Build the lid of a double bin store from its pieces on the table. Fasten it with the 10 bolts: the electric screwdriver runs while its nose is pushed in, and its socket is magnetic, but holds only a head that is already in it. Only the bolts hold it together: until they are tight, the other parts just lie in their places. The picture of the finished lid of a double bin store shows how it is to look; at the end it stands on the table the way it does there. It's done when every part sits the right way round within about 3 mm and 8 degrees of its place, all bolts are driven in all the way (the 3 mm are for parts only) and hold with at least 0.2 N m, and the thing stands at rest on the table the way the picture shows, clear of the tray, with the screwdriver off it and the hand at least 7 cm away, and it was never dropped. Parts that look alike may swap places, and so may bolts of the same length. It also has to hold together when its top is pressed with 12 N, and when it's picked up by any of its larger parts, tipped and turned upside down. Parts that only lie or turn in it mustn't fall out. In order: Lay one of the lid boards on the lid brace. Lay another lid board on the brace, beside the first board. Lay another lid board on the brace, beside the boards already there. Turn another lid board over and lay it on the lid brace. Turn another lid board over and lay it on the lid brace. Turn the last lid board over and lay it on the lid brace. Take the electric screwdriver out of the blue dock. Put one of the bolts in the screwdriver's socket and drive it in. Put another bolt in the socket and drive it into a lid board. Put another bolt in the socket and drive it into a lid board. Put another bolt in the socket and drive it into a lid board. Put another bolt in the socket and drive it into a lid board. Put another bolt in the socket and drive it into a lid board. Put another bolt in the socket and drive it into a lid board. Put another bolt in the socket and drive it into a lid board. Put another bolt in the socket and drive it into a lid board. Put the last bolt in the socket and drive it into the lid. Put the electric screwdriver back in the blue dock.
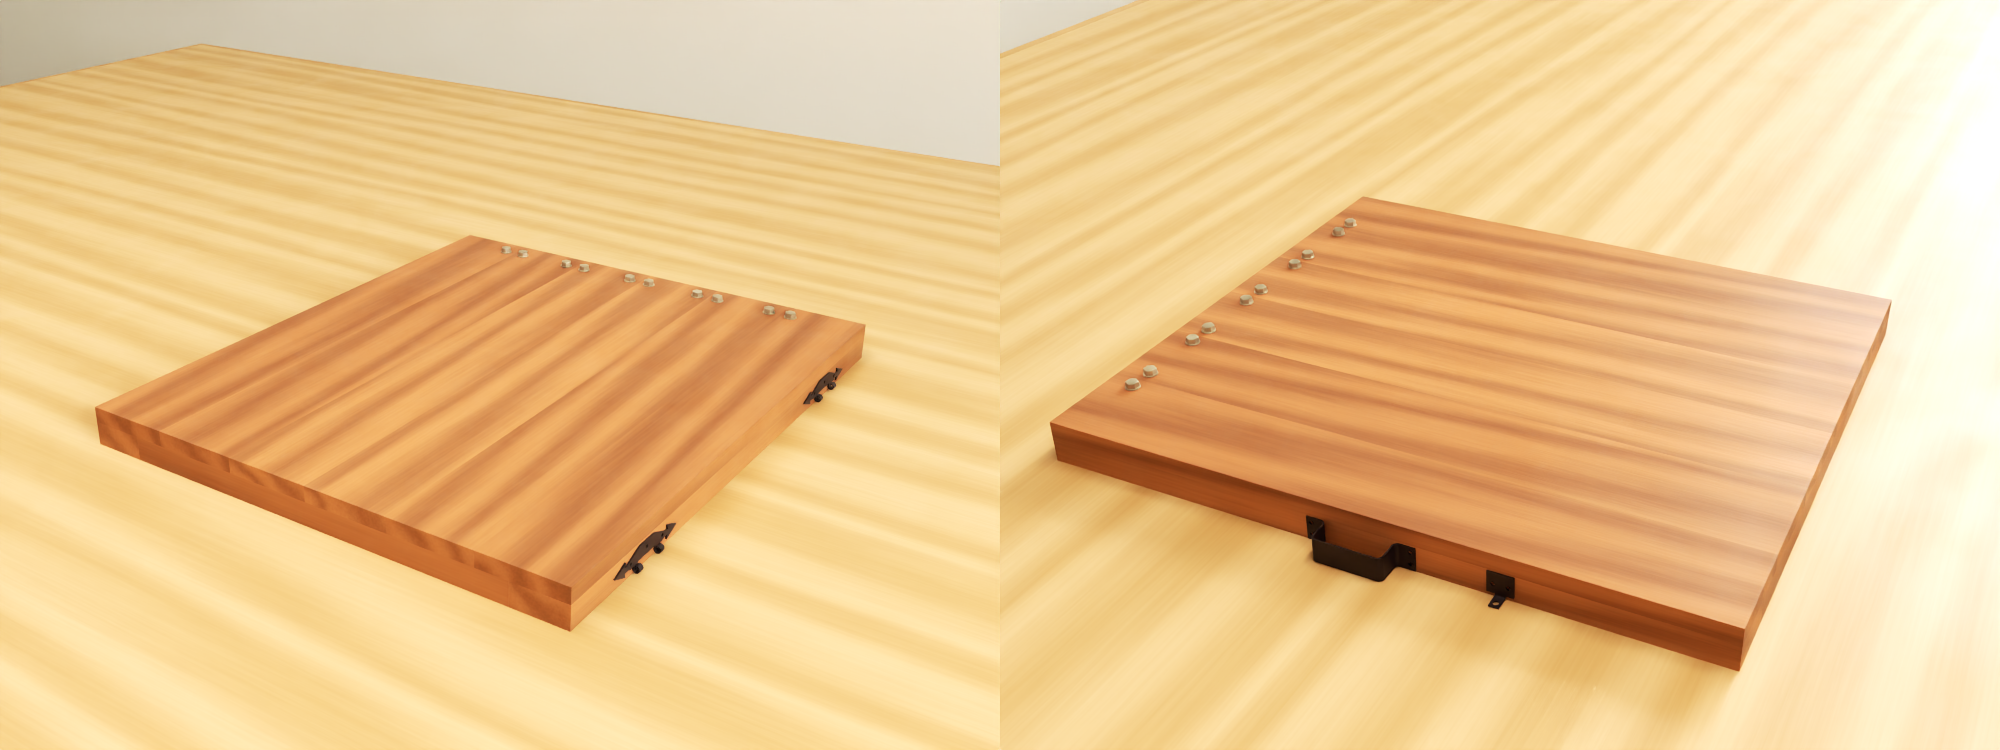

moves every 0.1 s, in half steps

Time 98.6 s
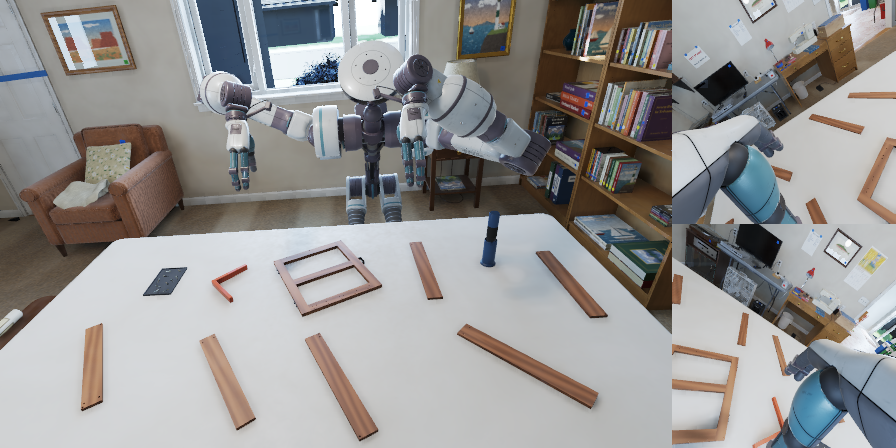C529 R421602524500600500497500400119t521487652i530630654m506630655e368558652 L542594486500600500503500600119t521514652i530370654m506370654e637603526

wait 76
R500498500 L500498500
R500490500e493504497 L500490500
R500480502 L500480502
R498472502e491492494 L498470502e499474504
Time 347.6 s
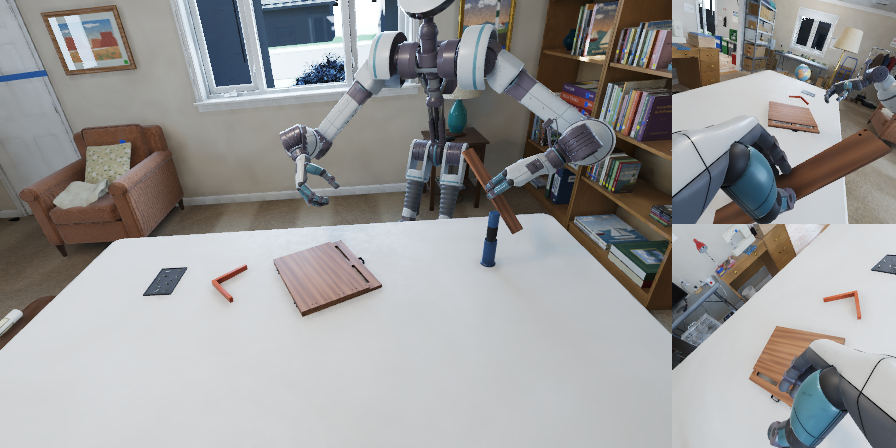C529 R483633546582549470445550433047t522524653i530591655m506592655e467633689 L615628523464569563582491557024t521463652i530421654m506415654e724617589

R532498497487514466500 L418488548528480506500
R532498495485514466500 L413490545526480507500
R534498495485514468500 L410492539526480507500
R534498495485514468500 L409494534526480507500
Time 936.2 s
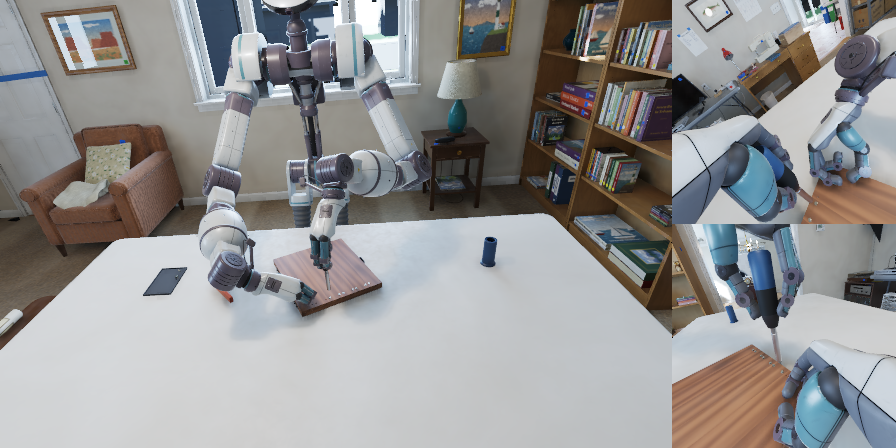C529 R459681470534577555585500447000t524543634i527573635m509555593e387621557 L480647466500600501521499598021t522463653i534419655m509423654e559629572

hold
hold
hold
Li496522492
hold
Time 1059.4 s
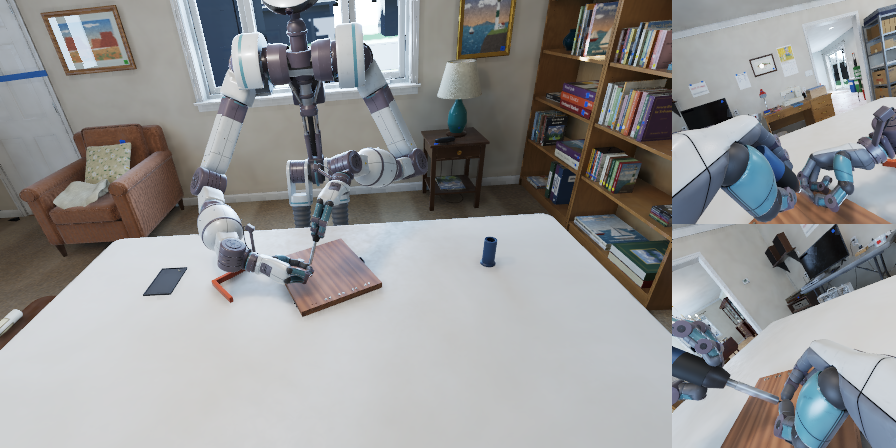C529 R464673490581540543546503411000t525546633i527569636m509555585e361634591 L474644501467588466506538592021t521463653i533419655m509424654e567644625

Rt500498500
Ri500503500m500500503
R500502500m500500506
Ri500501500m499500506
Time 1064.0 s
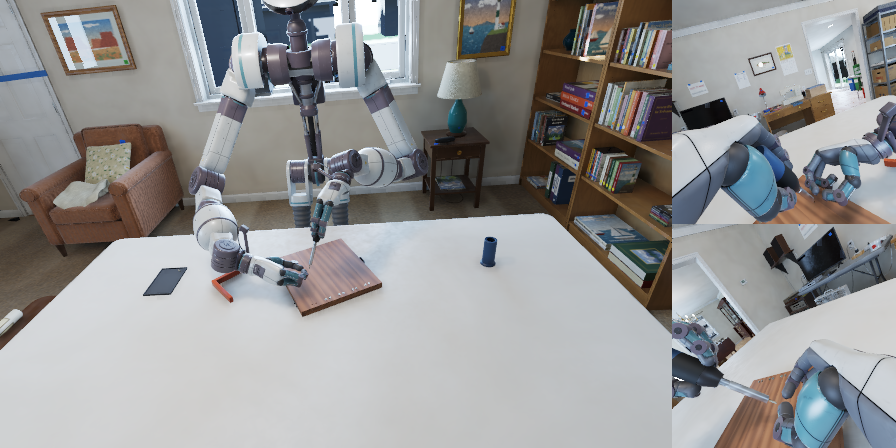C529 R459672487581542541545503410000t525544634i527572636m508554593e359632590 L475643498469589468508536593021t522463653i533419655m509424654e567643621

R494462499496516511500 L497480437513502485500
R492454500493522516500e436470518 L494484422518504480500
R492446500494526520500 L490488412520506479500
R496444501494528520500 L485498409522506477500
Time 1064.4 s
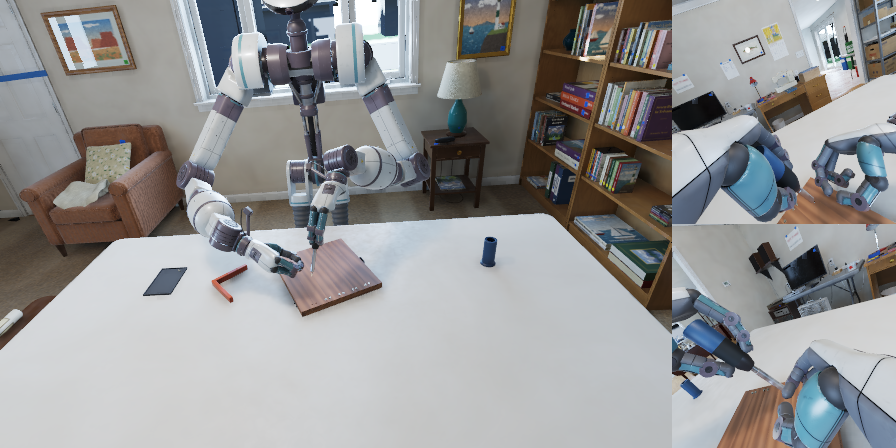C529 R458663486580553527530504405000t525544634i527572636m508554593e347626593 L474641482480596480514523596021t522463653i533419655m509424654e563639596

R500444500494526520500 L485508411522506477500
R504446501494526520500 L485514419518504480500
R510460500496528521500 L486518435515504485500
R515478503496528521500 L490520453510502488500
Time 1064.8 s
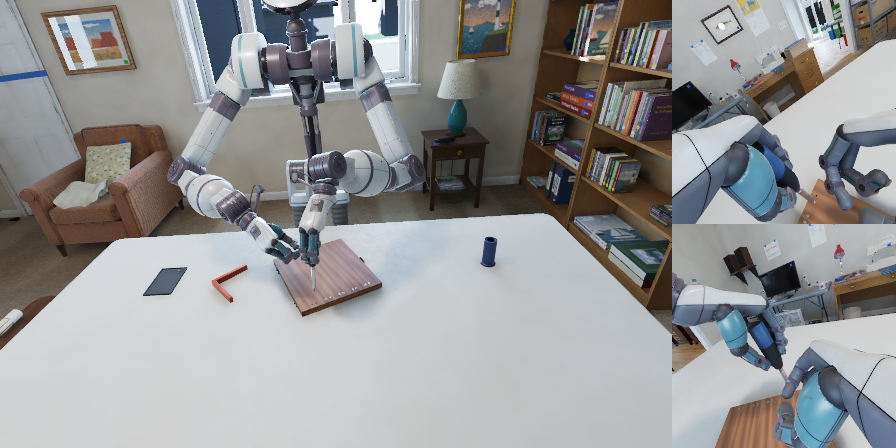C529 R458653486575565509510503401000t525544634i527572636m508554593e341623596 L471645466494600495520506598021t522463653i533419655m509424654e553632573

R519498502497528523500 L494516471505502493500
R519516502499528523500 L497512486501500496500
R519534502503530522500 L501504494
R515546501503530524500 L500500500500500500500
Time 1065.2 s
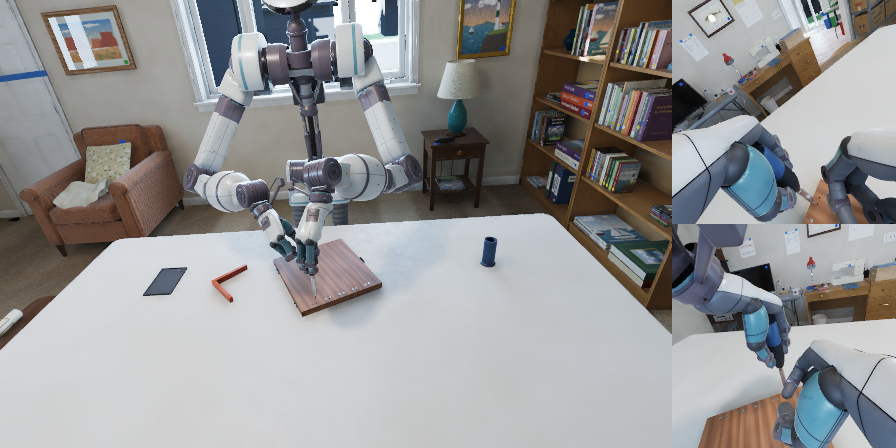C529 R462656485564576494488502401000t525544634i527572636m508554593e353634600 L471648461498600498521502598021t522463653i533419655m509424654e550631569

R513556501503528524500
R511558504505528523500e570538512 L500498500
R509558504507528523500
R509556502507528525500
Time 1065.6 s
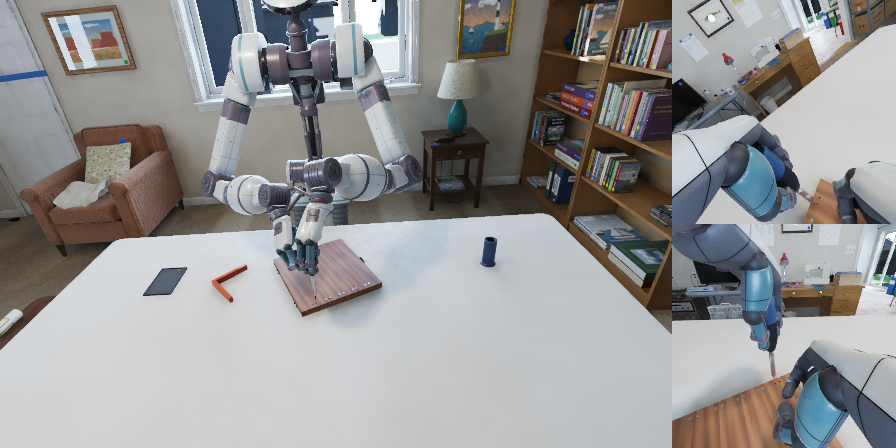C529 R463667485549586484468501405000t525544634i527572636m508554593e368642603 L471648461498600498521502598021t522463653i533419655m509424654e550631569

R509556502509528523500
R507554503508526521500
R505548503508520517500
R505540503507514513500e535508493
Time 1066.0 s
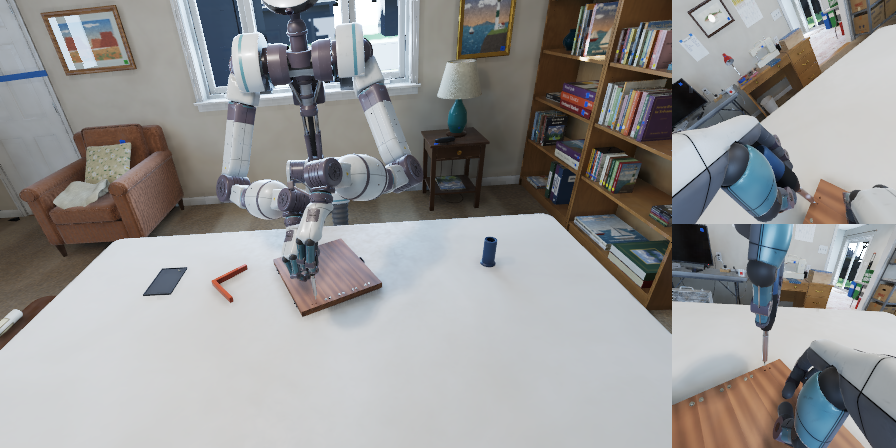C529 R464678485534592481451500413000t525544634i527572636m508554593e381647604 L471648461498600498521502598021t522463653i533419655m509424654e550631569

R502528502504508509500
R502518502503504505500
hold
hold
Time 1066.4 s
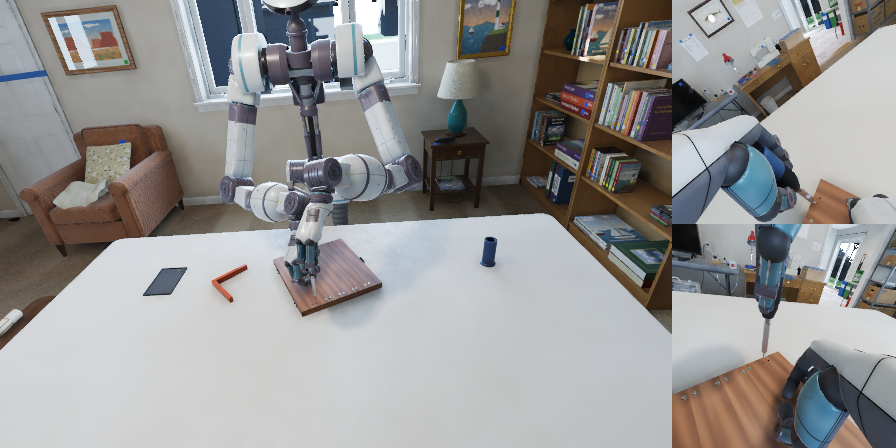C529 R464682485529594482447500415000t525544634i527572636m508554593e384647603 L471648461498600498521502598021t522463653i533419655m509424654e550631569

hold
hold
hold
hold
Lt505468488
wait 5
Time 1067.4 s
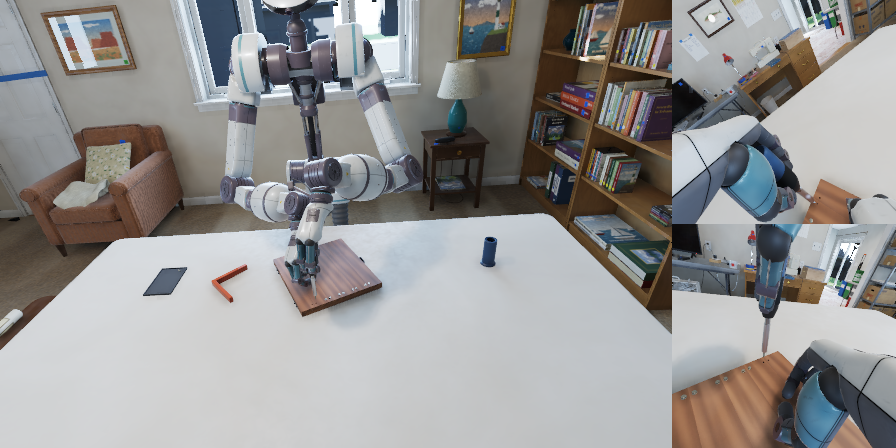C529 R464682486529594482447500415000t525544634i527572636m508554593e384647603 L471648461498600498521502598021t522463653i533419655m509424654e550631569

hold
hold
hold
hold
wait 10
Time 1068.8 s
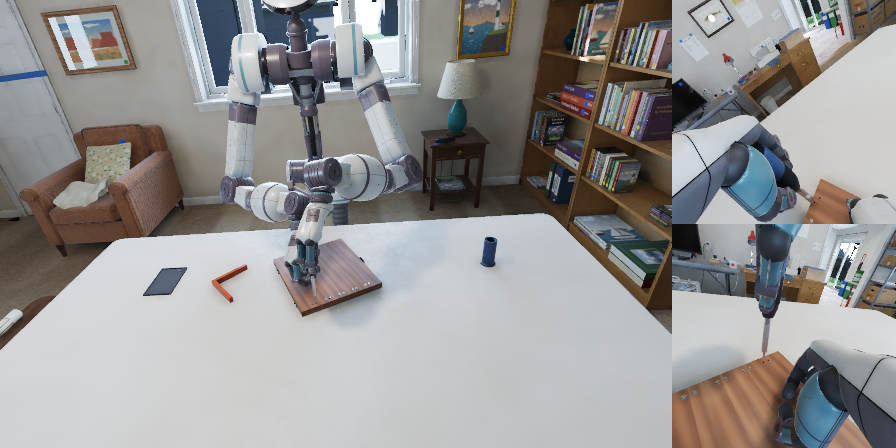C529 R464682486529594482447500415000t525544634i527572636m508554593e384647603 L471648461498600498521502598021t522463653i533419655m509424654e550631569

hold
hold
hold
hold
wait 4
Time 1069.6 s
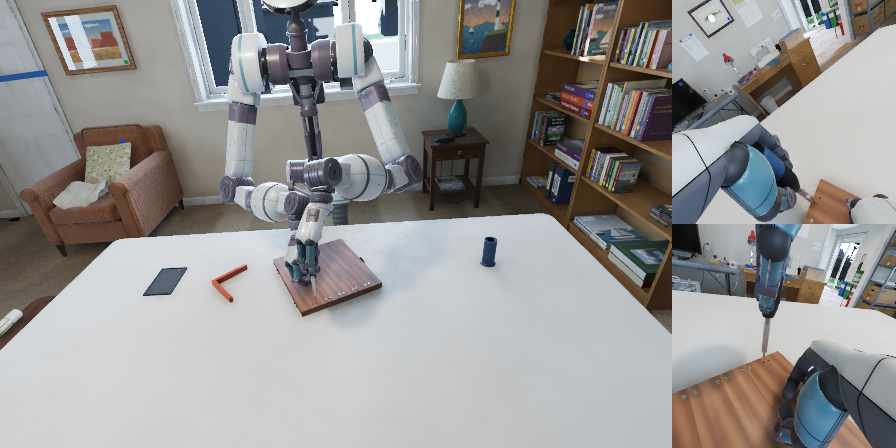C529 R464682486529594482447500415000t525544634i527572636m508554593e384647603 L471648461498600498521502598021t522463653i533419655m509424654e550631569

hold
hold
hold
hold
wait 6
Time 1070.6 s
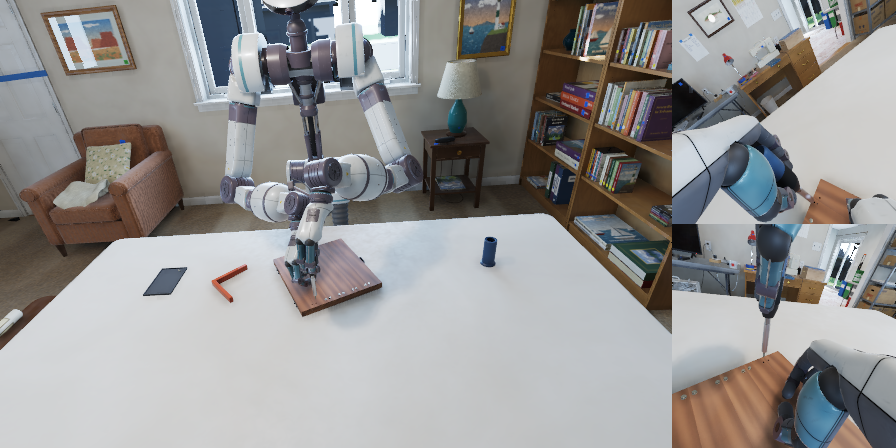C529 R464682486529594482447500415000t525544634i527572636m508554593e384647603 L471648461498600498521502598021t522463653i533419655m509424654e550631569

hold
L500500500
L500504500
L498508500e504498501
L498510500
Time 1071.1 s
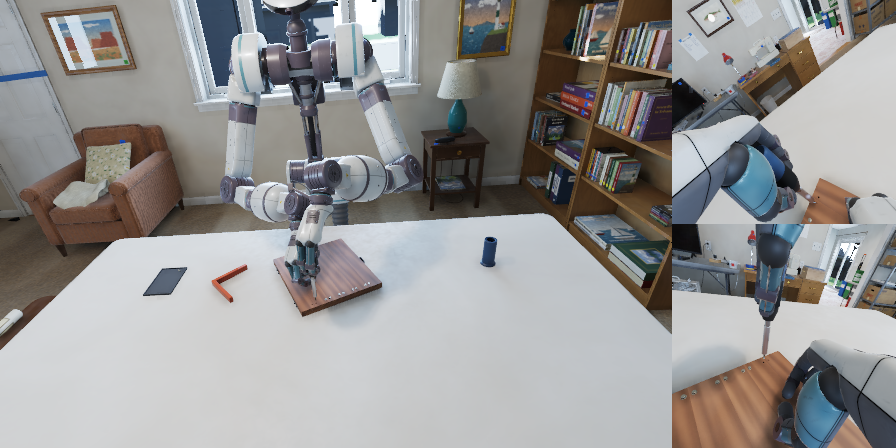C529 R464682486529594482447500415000t525544634i527572636m508554593e384647603 L470649461498600498521502598021t522463653i533419655m509424654e551631569

R500500500 L500508498
L500510500
L500508502
L500508502
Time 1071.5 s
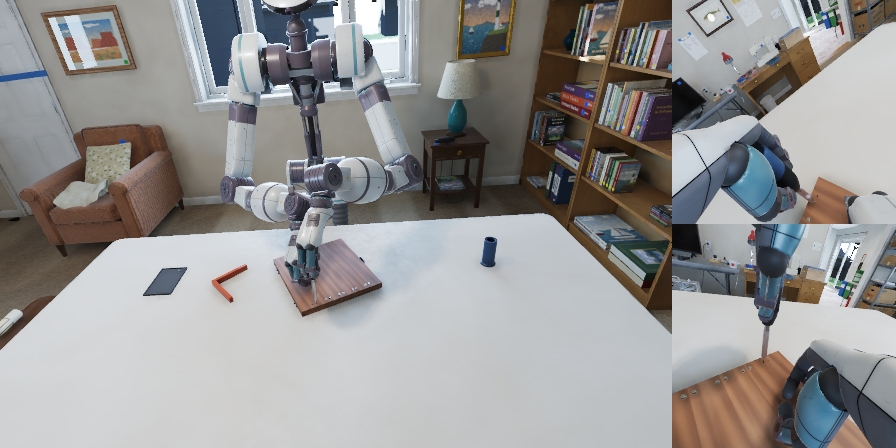C529 R464682485529594482447500415000t525544634i527572636m508554593e384647603 L470651461498600498521502598021t522463653i533419655m509424654e551631570

L500510500
L500510500
L500510500
L500508500
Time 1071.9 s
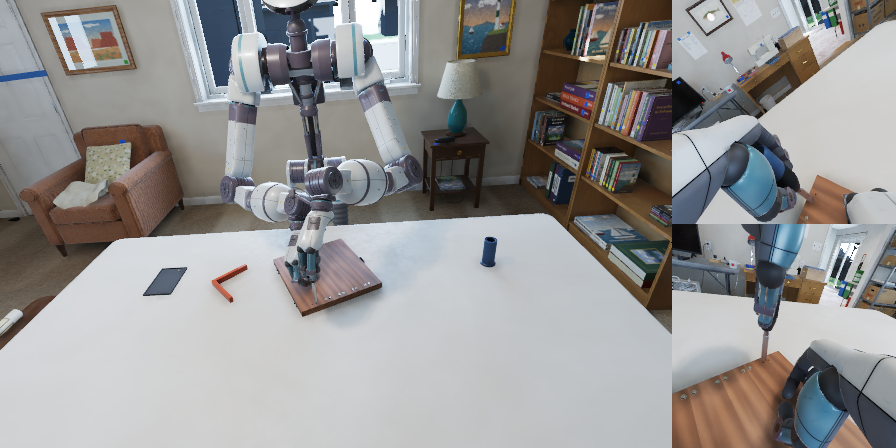C529 R464682485529594482447500415000t525544634i527572636m508554593e384647603 L470654461498600498521502598021t522463653i533419655m509424654e551632571

L498508500
L500498500
hold
hold
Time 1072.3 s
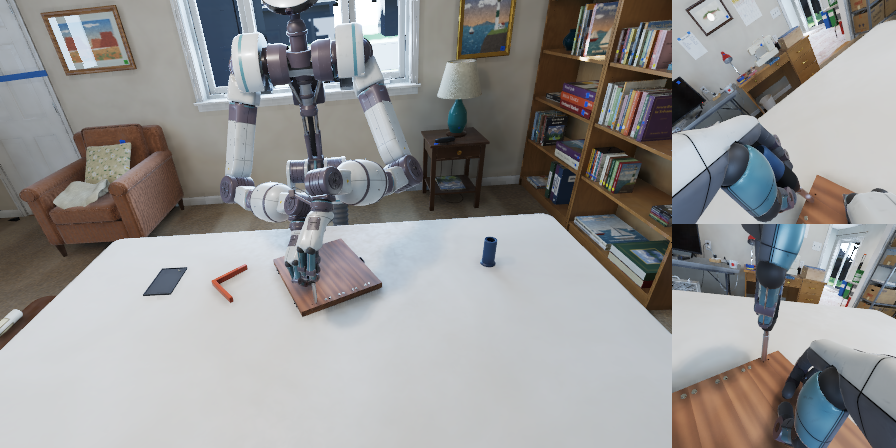C529 R464682486529594482447500415000t525544634i527572636m508554593e384647603 L470654461498600498521502598021t521463653i533419655m509424654e551632571

L500498500
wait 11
L500500500
L500504500
L500510500
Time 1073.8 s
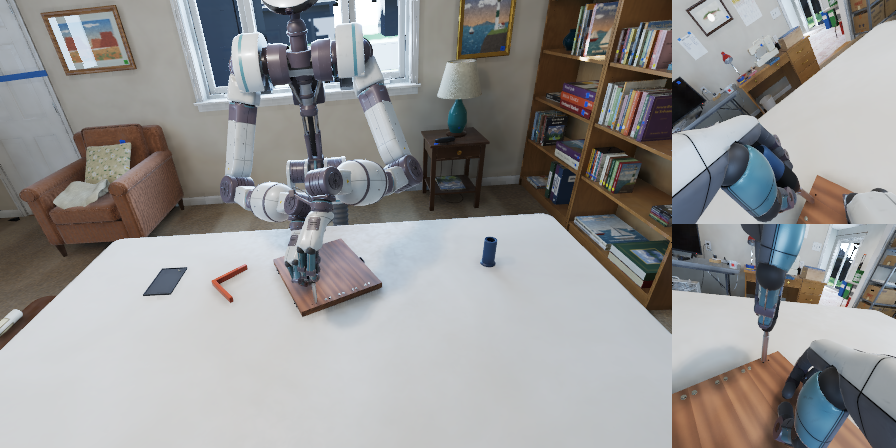C529 R464682486529594482447500415000t525544634i527572636m508554593e384647603 L470654461498600498521503598021t521463653i533419655m509424654e551632571

L500514502
L500516502
hold
hold
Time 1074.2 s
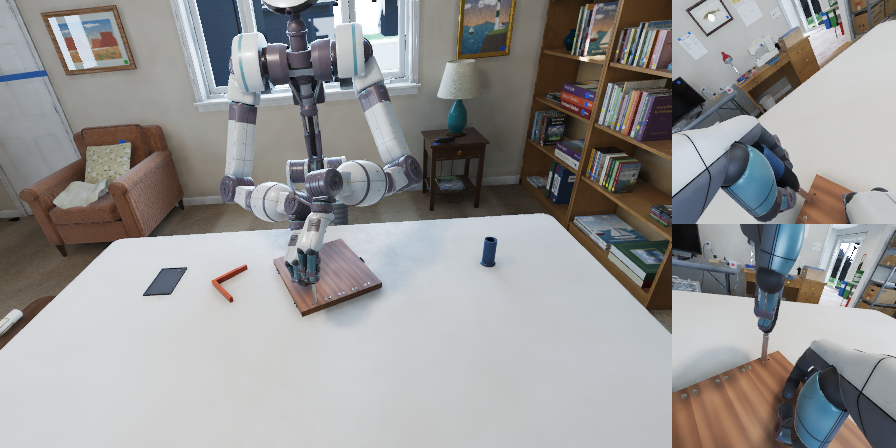C529 R464682486529594482447500415000t525544634i527572636m508554593e384647603 L470655461498600498521503598021t521463653i533419654m509424654e551632572

L500510500
hold
hold
hold
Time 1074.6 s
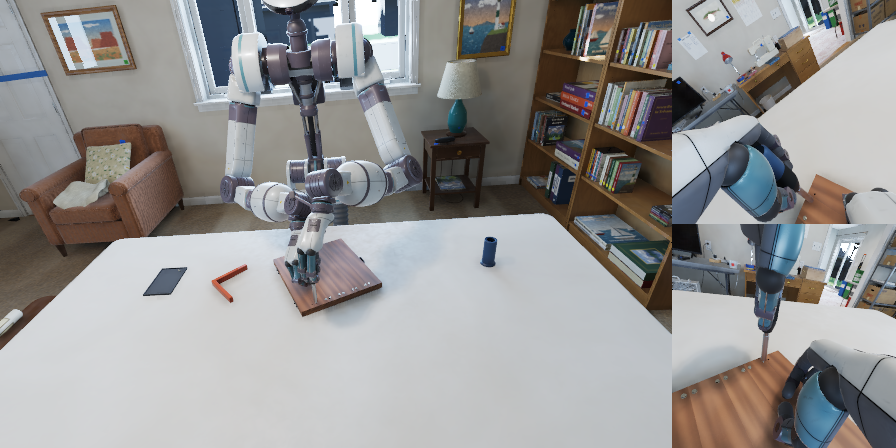C529 R464682486529594482447500415000t525544634i527572636m508554593e384647603 L470655461498600498521503598021t521463653i533419654m509424654e550632572

hold
L500510500
hold
L500510502
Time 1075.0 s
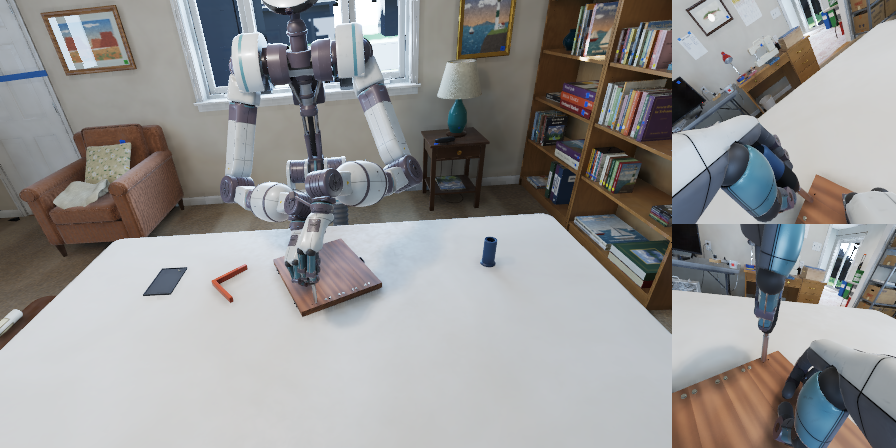C529 R464682486529594482447500415000t525544634i527572636m508554593e384647603 L470655461498600498521503598021t521463653i533419655m509424654e550632572

hold
hold
L502510500
hold
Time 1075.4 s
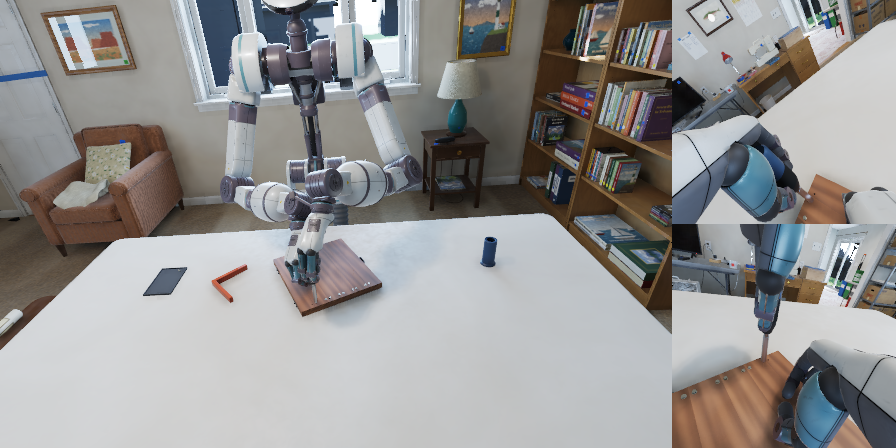C529 R464682486529594482447500415000t525544634i527572636m508554593e384647603 L470655461498600498521503598021t521463653i533419654m509424654e551632572

L500512500
hold
hold
hold
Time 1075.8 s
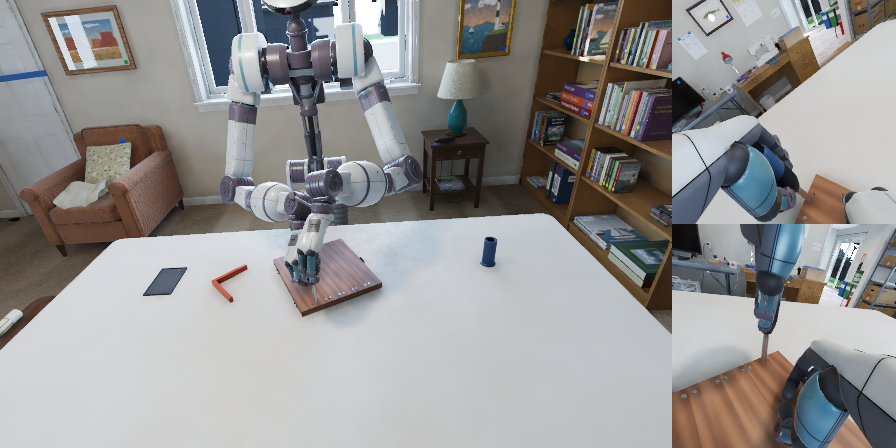C529 R464682486529594482447500415000t525544634i527572636m508554593e384647603 L470656461498600498521503598021t521463653i533419655m509424654e550632572

hold
hold
Lm500509497
L500512502
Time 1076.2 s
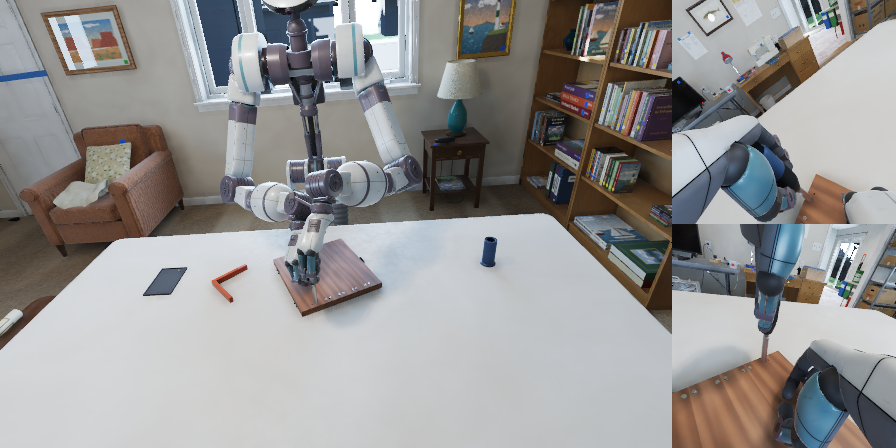C529 R464682486529594482447500415000t525544634i527572636m508554593e384647603 L470656461498600498521503598021t521463653i533419654m510424654e550632572

hold
hold
hold
hold
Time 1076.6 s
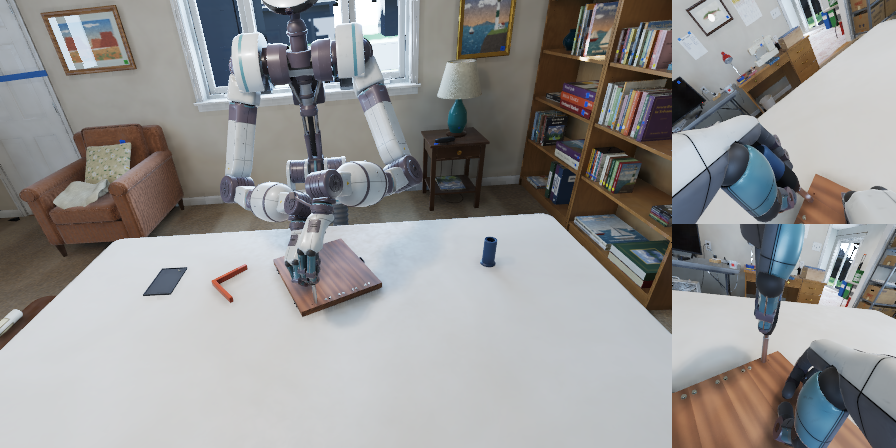C529 R464682486529594482447500415000t525544634i527572636m508554593e384647603 L470656461498600498521503598021t521463653i533419654m510424654e550633572

hold
hold
L500512500
hold
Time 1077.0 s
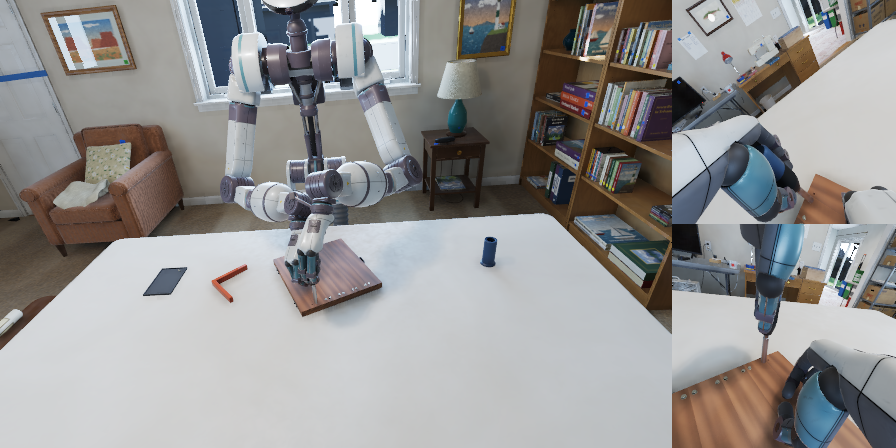C529 R464682486529594482447500415000t525544634i527572636m508554593e384647603 L470656461498600498521503598021t522463653i533419654m510424654e550633572

hold
hold
hold
hold
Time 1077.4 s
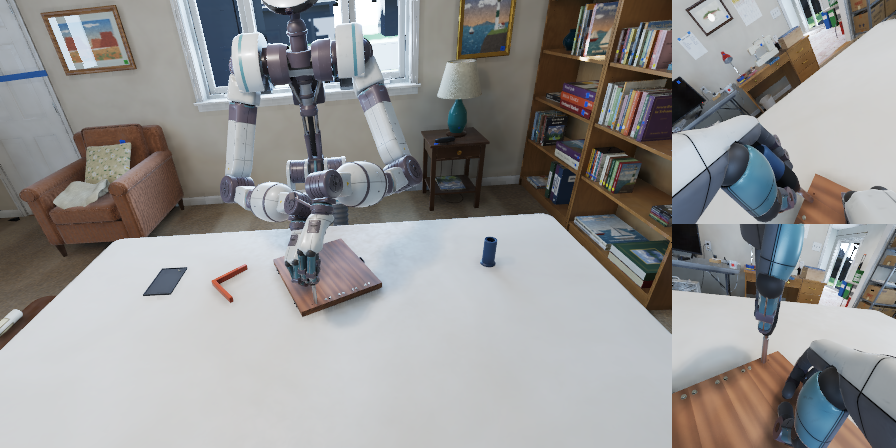C529 R464682486529594482447500415000t525544634i527572636m508554593e384647603 L470656461498600498521503598021t522463653i533419654m510424654e550633572

hold
hold
L500512502
hold
